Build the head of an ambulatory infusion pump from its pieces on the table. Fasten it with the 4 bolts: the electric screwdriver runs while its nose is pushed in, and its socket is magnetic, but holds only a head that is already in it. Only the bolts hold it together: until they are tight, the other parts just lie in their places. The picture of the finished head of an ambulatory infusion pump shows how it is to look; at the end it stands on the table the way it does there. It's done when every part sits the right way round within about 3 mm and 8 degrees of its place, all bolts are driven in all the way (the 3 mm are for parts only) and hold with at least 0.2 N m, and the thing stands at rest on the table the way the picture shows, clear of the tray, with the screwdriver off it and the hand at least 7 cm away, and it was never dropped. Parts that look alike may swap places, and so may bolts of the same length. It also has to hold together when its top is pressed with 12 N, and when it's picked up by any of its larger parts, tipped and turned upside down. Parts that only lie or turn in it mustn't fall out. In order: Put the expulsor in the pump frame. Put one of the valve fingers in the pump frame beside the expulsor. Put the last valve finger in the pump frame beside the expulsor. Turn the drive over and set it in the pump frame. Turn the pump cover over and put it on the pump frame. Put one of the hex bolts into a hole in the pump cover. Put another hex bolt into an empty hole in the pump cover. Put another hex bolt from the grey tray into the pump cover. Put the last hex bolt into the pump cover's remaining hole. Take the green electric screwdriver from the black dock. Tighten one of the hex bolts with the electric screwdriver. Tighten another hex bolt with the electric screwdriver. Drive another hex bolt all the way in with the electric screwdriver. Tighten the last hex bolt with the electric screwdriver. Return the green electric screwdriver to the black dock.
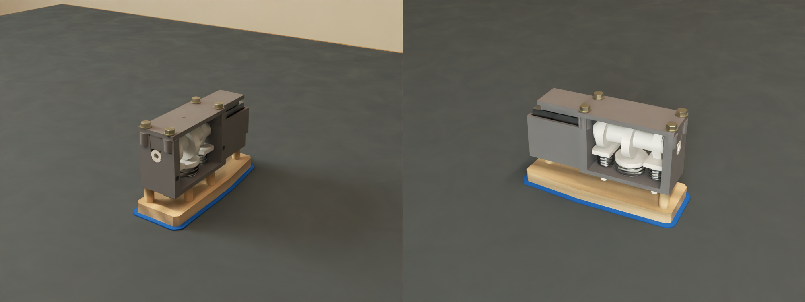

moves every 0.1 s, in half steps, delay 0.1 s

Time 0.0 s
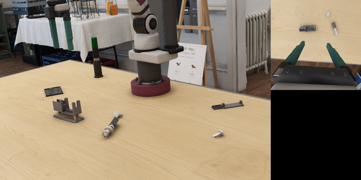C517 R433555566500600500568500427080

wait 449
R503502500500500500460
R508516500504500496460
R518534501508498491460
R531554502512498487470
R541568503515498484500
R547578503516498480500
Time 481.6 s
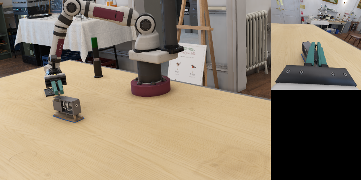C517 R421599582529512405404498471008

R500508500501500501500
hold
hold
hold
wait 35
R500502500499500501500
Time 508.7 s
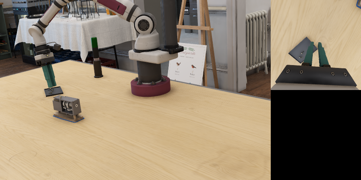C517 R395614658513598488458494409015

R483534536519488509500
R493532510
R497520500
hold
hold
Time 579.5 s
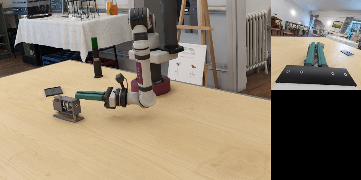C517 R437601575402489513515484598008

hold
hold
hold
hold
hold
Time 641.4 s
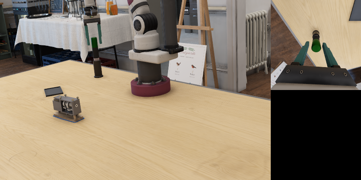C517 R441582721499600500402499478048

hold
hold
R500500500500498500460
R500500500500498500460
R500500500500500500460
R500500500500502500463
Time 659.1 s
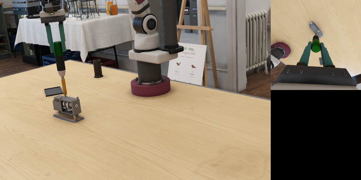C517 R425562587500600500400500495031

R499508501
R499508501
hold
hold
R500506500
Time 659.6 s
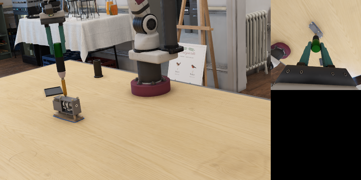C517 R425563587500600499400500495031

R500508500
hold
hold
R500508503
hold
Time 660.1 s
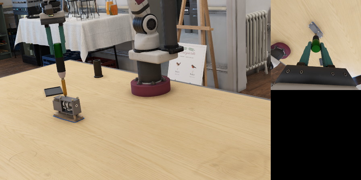C517 R425563587500600500400500495031

R500510500
R500510500
hold
hold
R499508501
hold
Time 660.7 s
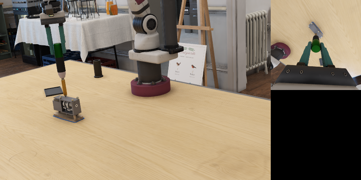C517 R425563587500600499400500495031

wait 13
R501506501
hold
R500508500
hold
hold
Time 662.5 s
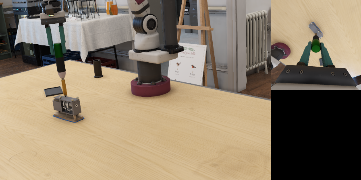C517 R425563587500600500400500495031

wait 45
R499506501
hold
hold
R501508501
hold
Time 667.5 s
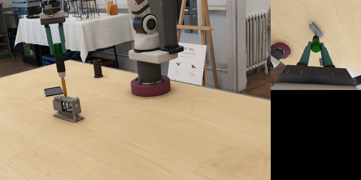C517 R425563587500600499400500495031

R500508500
hold
hold
hold
R499510501
hold
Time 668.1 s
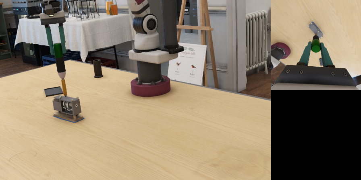C517 R425563587500600500400500495031

hold
R501508501
hold
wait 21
R499506501
hold
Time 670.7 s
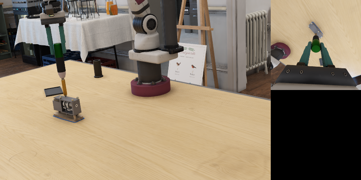C517 R425563587500600499400500495031

R500508500
hold
hold
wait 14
R499506501
hold
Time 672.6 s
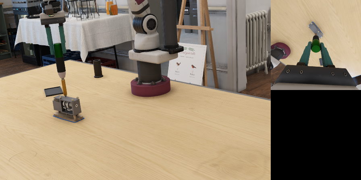C517 R425563587500600499400500495031

hold
R500508500
hold
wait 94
R499508501
hold
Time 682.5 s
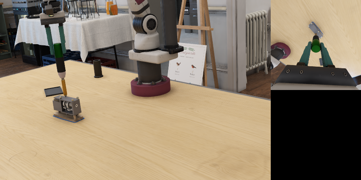C517 R425563587500600500400500495031

hold
R499508501
hold
R497508503
hold
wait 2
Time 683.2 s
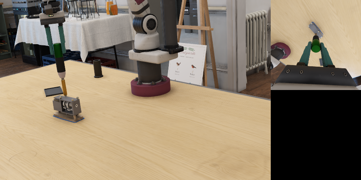C517 R425563587501600499400501495031

hold
hold
hold
hold
R499510501
hold
R499508501
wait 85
R500506503
R499502504
R499496504
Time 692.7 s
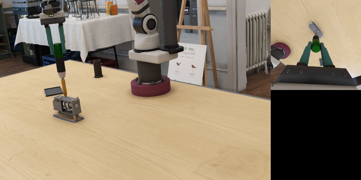C517 R425563588501600499400501495031

R499494501
R499496501
R500496500
R501496499
hold
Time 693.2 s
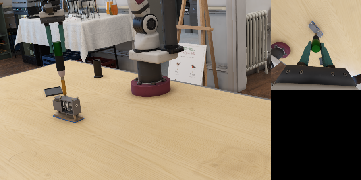C517 R425562588500600500400500495031

hold
hold
hold
hold
hold
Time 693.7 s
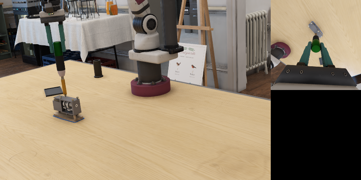C517 R425562588500600500400500495031

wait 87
R501498499
hold
hold
hold
hold
hold
hold
hold
hold
hold
hold
hold
hold
hold
hold
hold
hold
hold
hold
hold
hold
hold
hold
hold
hold
hold
hold
hold
hold
hold
hold
hold
hold
hold
hold
hold
hold
hold
hold
hold
hold
hold
hold
hold
hold
hold
hold
R500502500
R500508500
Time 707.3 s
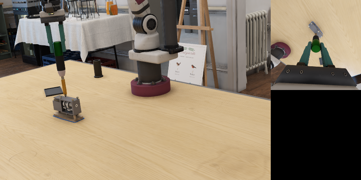C517 R425562587500600500400500495031

R500510500
R500512500
R500508500
hold
R499506501
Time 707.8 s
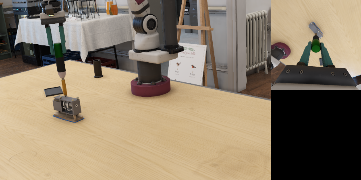C517 R425563587500600500400500495031

R499508501
hold
R500508500
hold
hold
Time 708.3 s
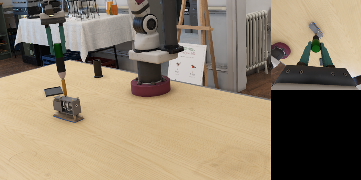C517 R425563587500600500400500495031

hold
hold
R500508500
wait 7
R500510503
hold
R500508500
R500508500
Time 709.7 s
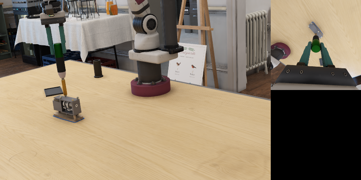C517 R425563587500600500400500495031

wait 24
R500506500
hold
R499508501
hold
hold
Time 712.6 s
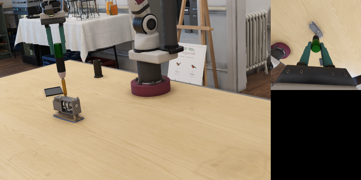C517 R425563587500600499400500495031

R500508500
hold
hold
hold
hold
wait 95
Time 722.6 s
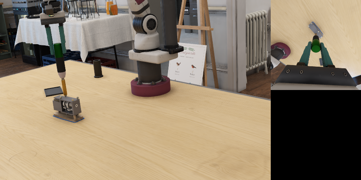C517 R425563587500600500400500495031

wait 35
R500504500
R499502501
R499500501
hold
R499504501
R497504503
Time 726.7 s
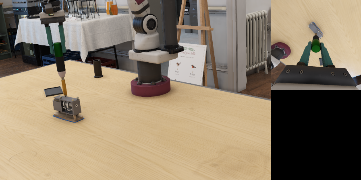C517 R425562587500600499400500495031

R499504504
hold
hold
hold
hold
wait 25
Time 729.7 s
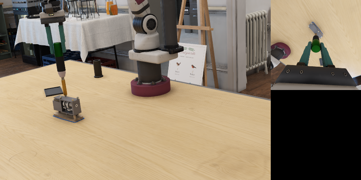C517 R425562588501600499400500495031

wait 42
R500504500
R501504499
R503504497
R504502498
R504502498
R503502497
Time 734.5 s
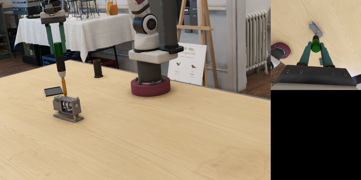C517 R426562587499600500400499495031

hold
hold
hold
R501502499
hold
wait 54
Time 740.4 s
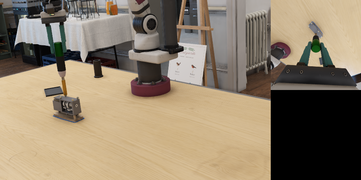C517 R426562587499600501400499495031

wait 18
R500502500
R497502503
R496502504
R495502506
R495504506
hold
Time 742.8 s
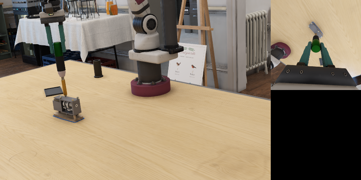C517 R425562588501600499400501495031

R494502503
hold
R496502504
hold
hold
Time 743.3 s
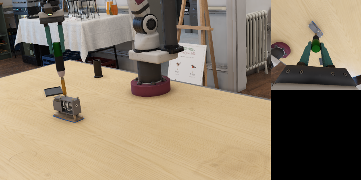C517 R424562588500600500400500495031

hold
hold
hold
hold
hold
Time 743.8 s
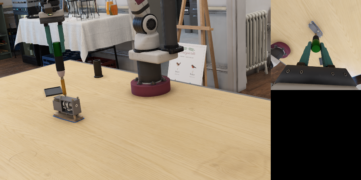C517 R424562588500600500400500495031

hold
hold
hold
hold
hold
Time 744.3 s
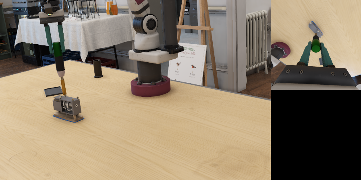C517 R424562588500600500400500495031

hold
hold
hold
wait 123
R500500500
R500496500
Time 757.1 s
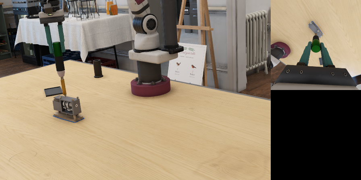C517 R424562588500600500400500495031

R501496499
R504494496
R504496496
hold
hold
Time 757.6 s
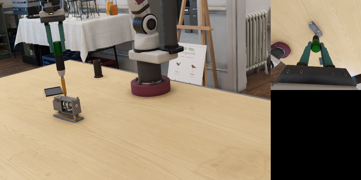C517 R425561587500600500400500495031

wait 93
R497500500500500497500
R496502502
hold
hold
hold
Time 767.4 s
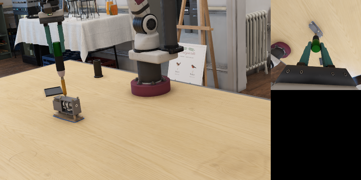C517 R424562588501600500400501495031

hold
hold
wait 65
R500502500
R500506500
hold
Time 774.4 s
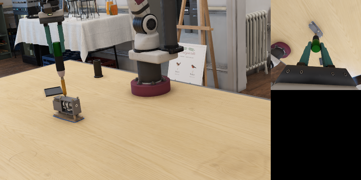C517 R424562588501600500400501495031

R500506500
R500506500
R500508500
hold
R501506501
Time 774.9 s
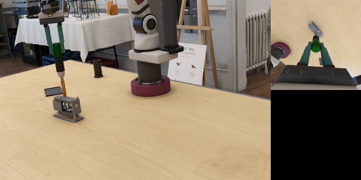C517 R424563588501600500400501495031

R500506500
R500508500
hold
R500506500
R500508500
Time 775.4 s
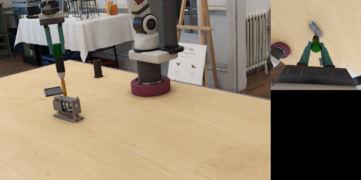C517 R424563588501600500400501495031

hold
hold
R500508500
hold
hold
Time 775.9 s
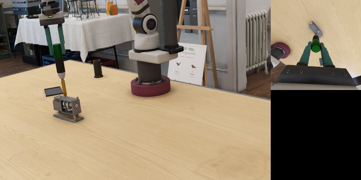C517 R424564588501600500400501495031

hold
R500508500
hold
R500508500
R500508500
